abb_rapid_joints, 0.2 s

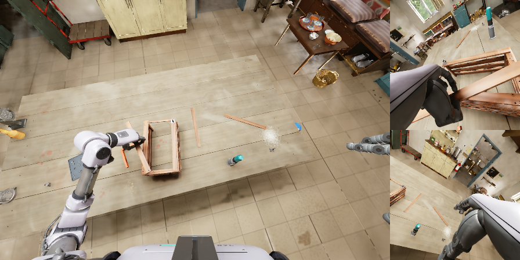R joints 65 93 135 -68 107 -132, 218 -313 630, 1 0 -100, 100 0 1, 96, tips 15 -12 123, 26 105 124, 5 106 125, -16 106 122, -40 102 103. L joints -7 37 127 57 -82 -23, 389 297 211, -6 1 -100, -64 77 5, 10, tips 15 -28 109, 22 -60 110, 5 -45 63, -12 -43 56, -28 -40 51. Torso joints 702. Base. Head 0 69. Camera 216 0 869, 36 0 -93, 0 -100 0
T_ROB_R: MoveAbsJ [64.7,93.1,134.8,-67.7,107.1,-132.4], vmax, fine, tool0;
T_ROB_R: g_MoveTo 96.0;
T_ROB_R: Set_thumb [15.0,-11.9,123.1];
T_ROB_R: Set_index [25.9,105.4,124.4];
T_ROB_R: Set_middle [5.0,106.2,125.3];
T_ROB_R: Set_ring [-16.1,106.2,121.7];
T_ROB_R: Set_little [-39.7,102.0,103.2];
T_ROB_L: MoveAbsJ [-6.8,37.4,127.3,57.3,-82.3,-23.4], vmax, fine, tool0;
T_ROB_L: g_MoveTo 9.6;
T_ROB_L: Set_thumb [15.3,-27.5,109.1];
T_ROB_L: Set_index [22.0,-59.6,110.3];
T_ROB_L: Set_middle [5.0,-44.7,63.0];
T_ROB_L: Set_ring [-11.7,-42.6,56.2];
T_ROB_L: Set_little [-27.8,-40.4,50.9];
Set_torso [702.0];
Set_base [0.0,0.0,0.0];
Set_head [0.0,68.8];

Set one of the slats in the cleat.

T_ROB_R: MoveAbsJ [64.4,93.5,135.0,-67.6,106.6,-132.5], vmax, fine, tool0;
T_ROB_L: MoveAbsJ [-6.9,37.9,127.3,57.6,-81.9,-23.3], vmax, fine, tool0;
T_ROB_L: g_MoveTo 0.0;
T_ROB_L: Set_thumb [18.2,-41.6,103.1];
T_ROB_L: Set_index [21.0,-46.9,103.1];
T_ROB_L: Set_ring [-11.7,-42.6,56.1];
T_ROB_L: Set_little [-27.6,-40.5,50.8];
Set_base [7.0,-26.7,-1.0];
